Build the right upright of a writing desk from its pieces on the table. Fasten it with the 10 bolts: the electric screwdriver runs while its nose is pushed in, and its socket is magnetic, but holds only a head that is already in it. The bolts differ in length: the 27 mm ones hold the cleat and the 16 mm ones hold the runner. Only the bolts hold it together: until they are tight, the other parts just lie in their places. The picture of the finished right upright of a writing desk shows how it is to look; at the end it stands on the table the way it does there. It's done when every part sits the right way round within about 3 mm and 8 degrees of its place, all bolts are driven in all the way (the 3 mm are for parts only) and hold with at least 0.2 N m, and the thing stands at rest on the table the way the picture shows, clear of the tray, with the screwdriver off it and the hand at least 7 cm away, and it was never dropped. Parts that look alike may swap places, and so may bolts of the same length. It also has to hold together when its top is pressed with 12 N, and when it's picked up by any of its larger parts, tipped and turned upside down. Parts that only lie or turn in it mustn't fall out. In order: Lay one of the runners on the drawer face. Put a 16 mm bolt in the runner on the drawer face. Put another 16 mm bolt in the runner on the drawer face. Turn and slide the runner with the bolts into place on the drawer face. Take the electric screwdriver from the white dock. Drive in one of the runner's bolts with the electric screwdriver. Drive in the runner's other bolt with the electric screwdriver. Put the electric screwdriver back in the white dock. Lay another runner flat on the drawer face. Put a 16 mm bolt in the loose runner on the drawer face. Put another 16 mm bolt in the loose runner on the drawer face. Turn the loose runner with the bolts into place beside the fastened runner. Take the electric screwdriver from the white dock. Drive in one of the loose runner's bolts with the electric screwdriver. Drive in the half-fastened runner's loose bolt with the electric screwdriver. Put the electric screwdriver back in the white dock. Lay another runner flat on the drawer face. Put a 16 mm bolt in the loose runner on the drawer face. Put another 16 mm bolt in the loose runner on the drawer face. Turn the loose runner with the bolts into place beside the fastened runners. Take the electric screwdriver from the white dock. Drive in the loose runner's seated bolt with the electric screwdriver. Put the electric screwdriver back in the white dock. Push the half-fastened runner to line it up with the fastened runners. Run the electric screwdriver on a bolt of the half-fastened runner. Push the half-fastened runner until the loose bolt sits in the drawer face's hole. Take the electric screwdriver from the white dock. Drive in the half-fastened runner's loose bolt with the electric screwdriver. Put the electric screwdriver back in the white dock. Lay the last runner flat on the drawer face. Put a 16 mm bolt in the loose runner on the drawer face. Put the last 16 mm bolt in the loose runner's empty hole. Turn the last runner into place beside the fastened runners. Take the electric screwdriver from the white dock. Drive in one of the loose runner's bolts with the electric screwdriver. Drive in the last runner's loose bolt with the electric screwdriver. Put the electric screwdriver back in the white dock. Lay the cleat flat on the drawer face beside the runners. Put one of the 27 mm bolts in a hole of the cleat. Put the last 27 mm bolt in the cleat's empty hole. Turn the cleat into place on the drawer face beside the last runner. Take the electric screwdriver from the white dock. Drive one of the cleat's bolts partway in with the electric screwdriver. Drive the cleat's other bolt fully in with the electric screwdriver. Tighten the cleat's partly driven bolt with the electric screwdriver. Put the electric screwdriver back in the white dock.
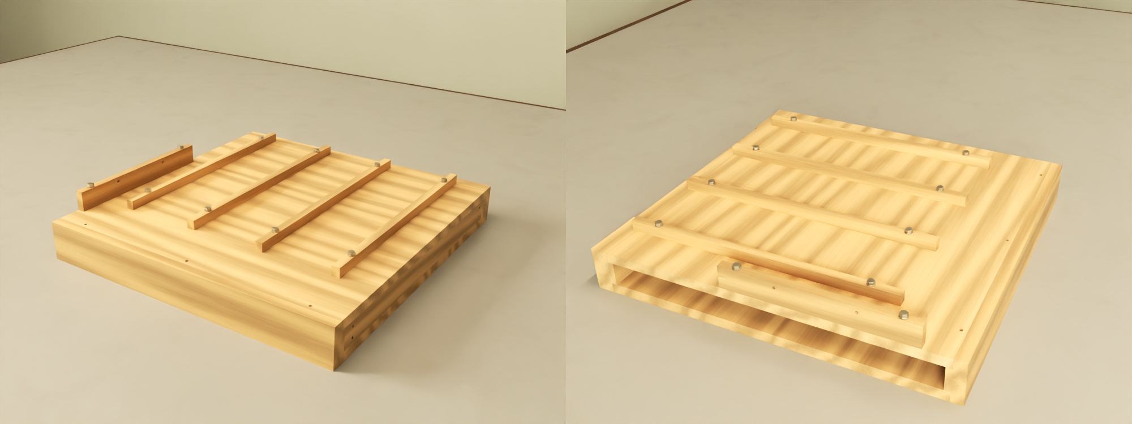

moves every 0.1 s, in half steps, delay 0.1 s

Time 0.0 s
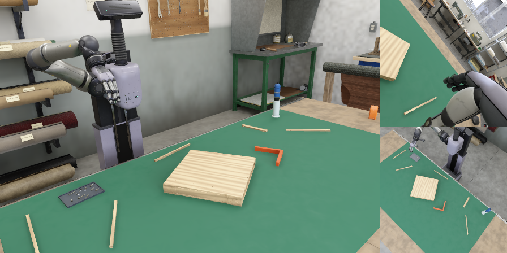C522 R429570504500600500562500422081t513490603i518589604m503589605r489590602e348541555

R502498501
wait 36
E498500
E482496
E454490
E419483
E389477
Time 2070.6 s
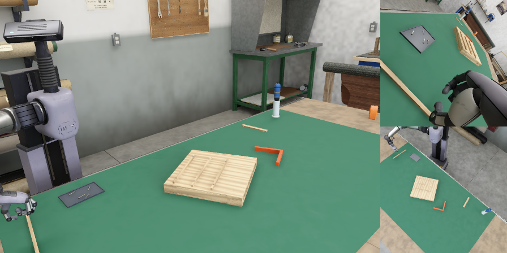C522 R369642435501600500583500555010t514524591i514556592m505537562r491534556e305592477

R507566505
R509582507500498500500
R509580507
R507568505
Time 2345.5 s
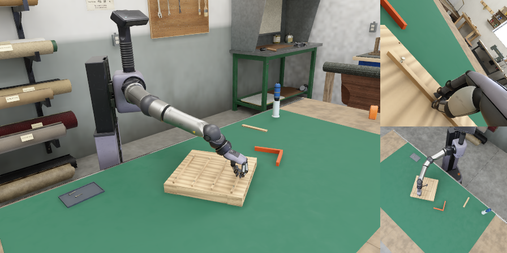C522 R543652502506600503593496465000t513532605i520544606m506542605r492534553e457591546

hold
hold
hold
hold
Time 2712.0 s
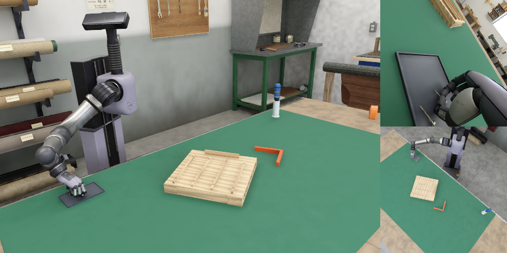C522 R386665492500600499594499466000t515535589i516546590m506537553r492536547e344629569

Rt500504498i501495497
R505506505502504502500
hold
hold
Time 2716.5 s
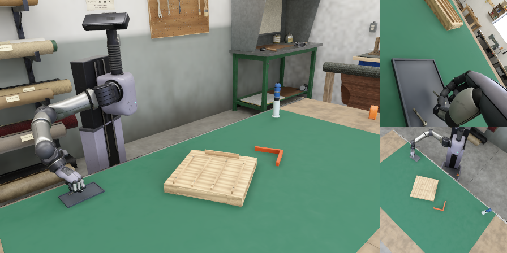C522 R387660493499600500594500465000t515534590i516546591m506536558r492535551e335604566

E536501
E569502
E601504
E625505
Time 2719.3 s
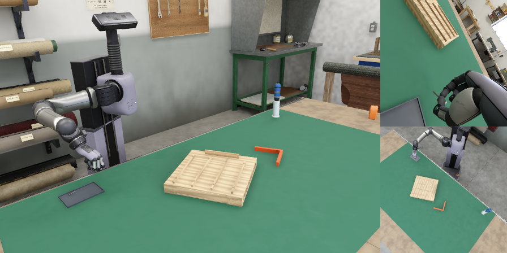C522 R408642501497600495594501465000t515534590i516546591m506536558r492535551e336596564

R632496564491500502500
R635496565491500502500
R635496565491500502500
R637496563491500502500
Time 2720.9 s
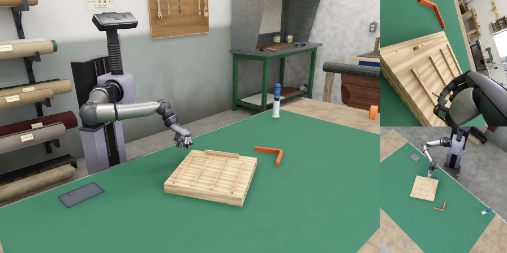C522 R490640539490597477593501464000t514534590i516546591m506536558r492535551e400594537

R621500561489500502500
R596510551483500505500
R566520538475500508500
R535528525471500510500
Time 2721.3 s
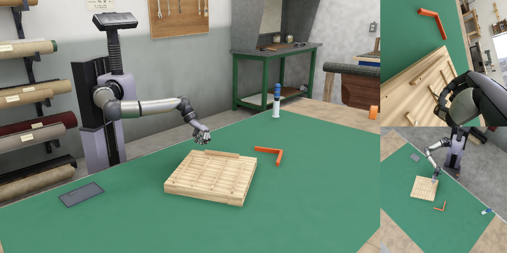C522 R510640548488595472593501464000t514535590i516546591m506536558r492535551e422593543

R516528515473500508500
R505522509478500506500
hold
hold
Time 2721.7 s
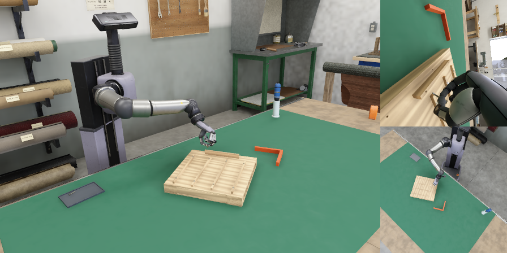C522 R514645551483589459593501464000t514535590i516546591m506536558r492535551e430594548

hold
hold
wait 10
R500498503
Rt501501500
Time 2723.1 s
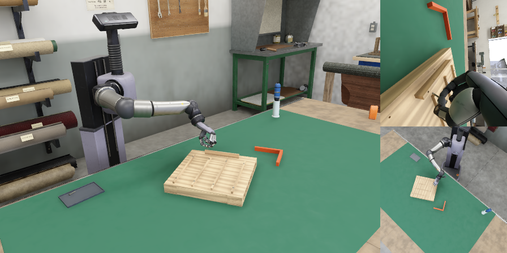C522 R514646551483588456593500464000t514535590i516546591m506536558r492535551e431594548

hold
hold
Ri500498499
hold
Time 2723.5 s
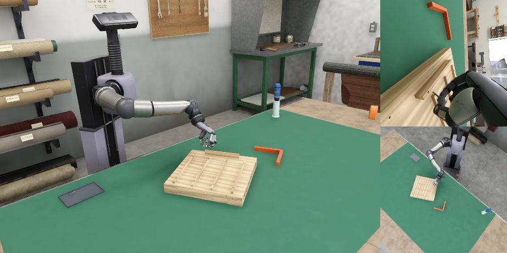C522 R514646551483588456593500464000t515535590i516546591m506536558r492535551e431594548

hold
hold
hold
hold
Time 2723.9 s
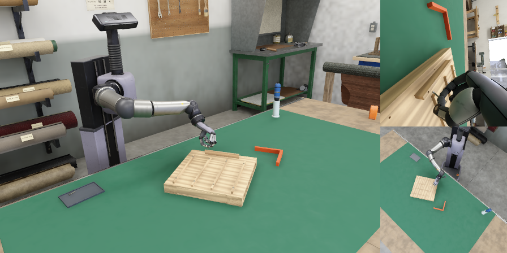C522 R514646551483588456593500464000t515534590i516545591m506536558r492535551e431594548

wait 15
R500498503497500503500e501508501
R500498506488500505500
R501498507478500509500
R502498509471500510500
R504498510467500511500
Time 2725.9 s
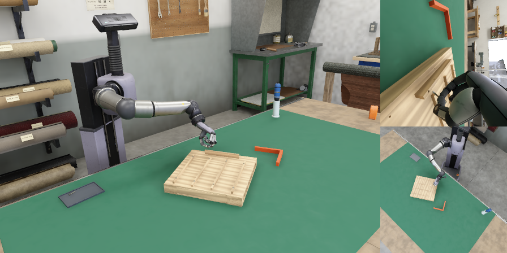C522 R514646551481586452593501464000t515534590i516545591m506536558r492535551e432595549

R502500511465500512500
R504498510464500513500
R502498511464500513500
R502498511464500513500
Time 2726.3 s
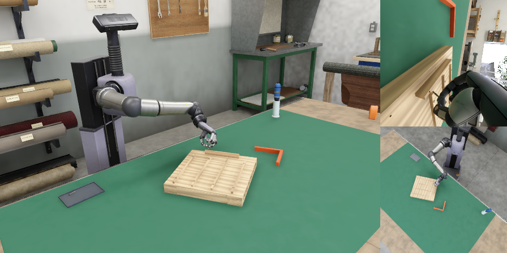C522 R514645551476574438593500464000t515534590i516545591m506536558r492535551e437594553

R502498511464500513500e539488538
R502500511464500513500t499502499e540482542
R502500509464500513500e541478546
R502504509464500513500e538480549
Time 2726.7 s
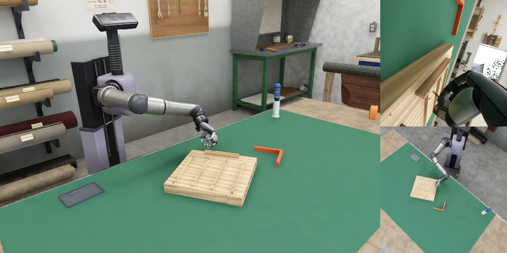C522 R515645552471559425593500464000t515535590i516545591m506536558r492535551e443592559

R502504509465500512500e537482550
R502504509470500511500
hold
hold
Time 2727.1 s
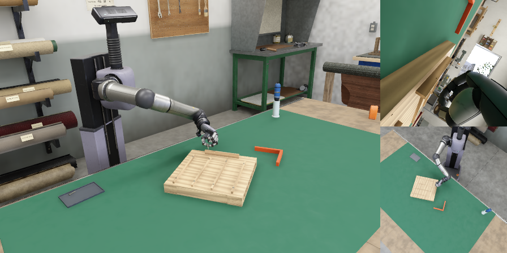C522 R515645553467542415593500464000t514535590i516545591m506536558r492535551e449589567

hold
Rt501501499
hold
hold
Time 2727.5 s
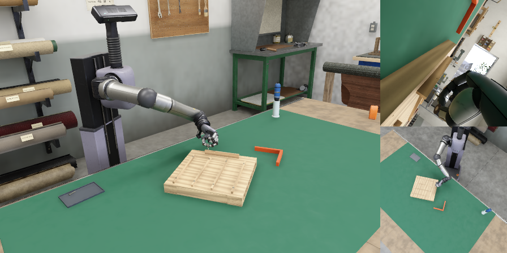C522 R515645553466537414593500463000t514535590i516545591m506536558r492535551e450590568

Rt500502499
hold
hold
hold
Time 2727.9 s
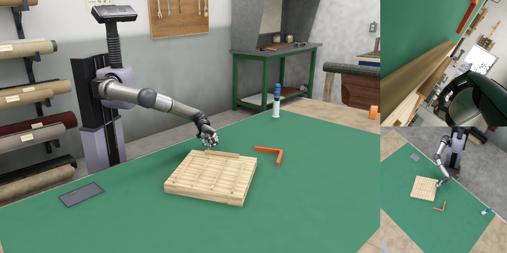C522 R515645553466537414593500464000t514534590i516545591m506536558r492535551e450590568

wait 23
R497498503497498503500
R497500503494498508500
R497500503492496512500e508490512
R499500501492496515500
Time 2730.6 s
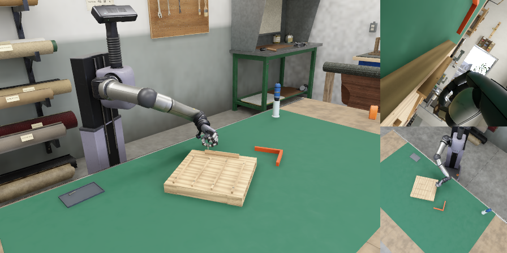C522 R515645553466535413593501464000t514534590i516545591m506536558r492535551e450590568

R500498503492496512500
hold
hold
hold
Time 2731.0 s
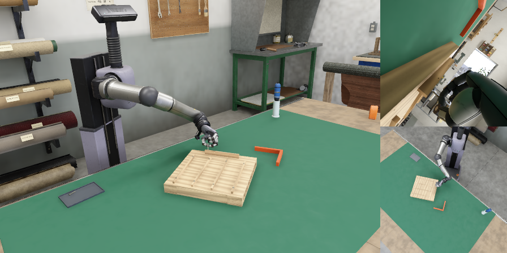C522 R515645553466530411594506466000t514534590i516545591m506536558r492535551e452588570

R499498501
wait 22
R499502501
R499506501
R499508501
hold
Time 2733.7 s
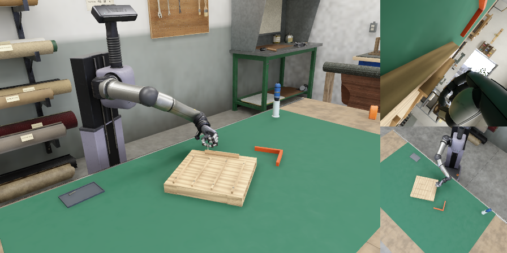C522 R515646553466530411594506466000t514534590i516545591m506536558r492535551e452589570

Rt501502499
hold
hold
hold
hold
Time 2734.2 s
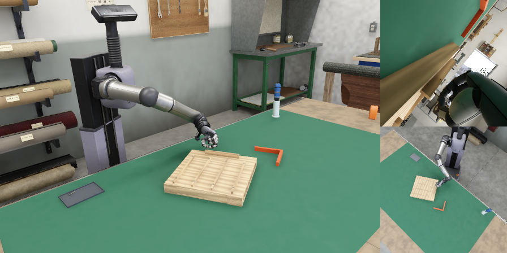C522 R515646553466530411594506466000t515534590i516545591m506536558r492535551e452589571

hold
hold
R499494501
R499490501
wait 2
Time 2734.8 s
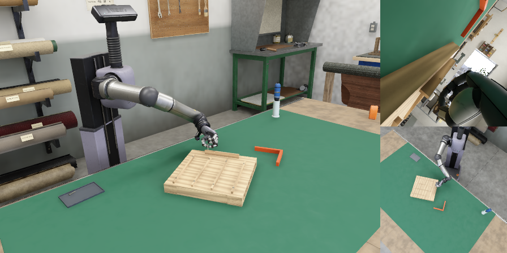C522 R515646553466530411594506466000t515534590i516545591m506536558r492535551e452589571

hold
hold
hold
hold
hold
R500498503
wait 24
R499500501e503494503
hold
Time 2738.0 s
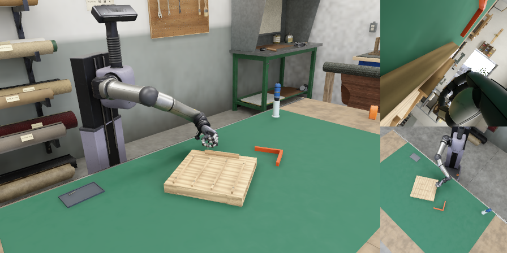C522 R515645553466530411594506466000t515534590i516545591m506536558r492535551e452588571

hold
hold
hold
hold
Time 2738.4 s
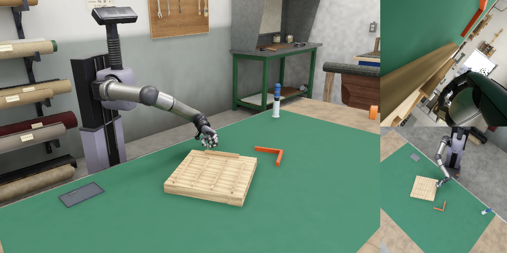C522 R515646553466530411594506466000t515534590i516545591m506536558r492535551e452588571

hold
hold
hold
R499498501
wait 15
Rt500501500
R499502501
R499508501
R499510501t500502499
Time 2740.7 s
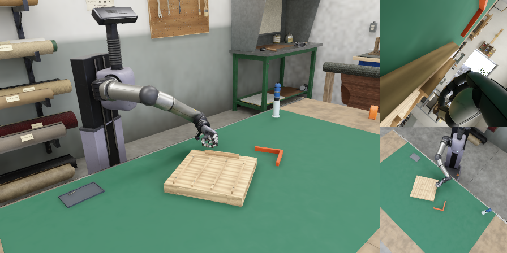C522 R515646553466530411594506466000t515534591i516545591m506536558r492535551e452588571

hold
hold
hold
hold
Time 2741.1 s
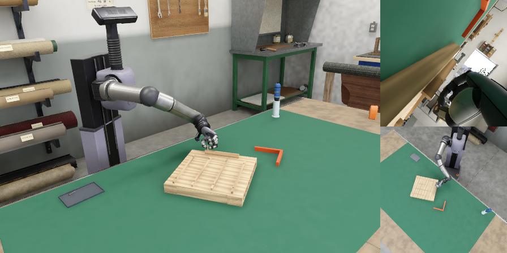C522 R515647553466530411594506466000t515534591i516545591m506536558r492535551e452589571

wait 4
R500502503
R500506503
hold
R499504501
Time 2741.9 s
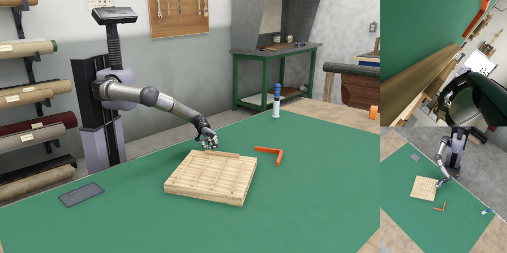C522 R515648553466530411594506466000t515534591i516545591m506536558r492535551e452589571

hold
hold
hold
hold
hold
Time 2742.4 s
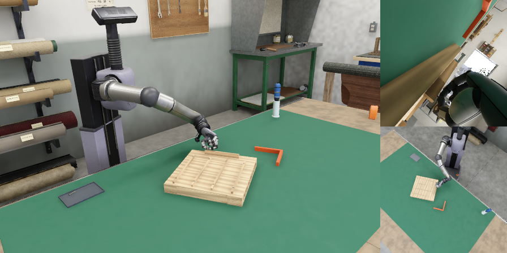C522 R515648553466530411594506466000t515534591i516545591m506536558r492535551e453589572

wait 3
Rr500500501
hold
Rt500501500i500499500
Rt500501500i500499500r500500499
Rt500498500i500501500r500500499
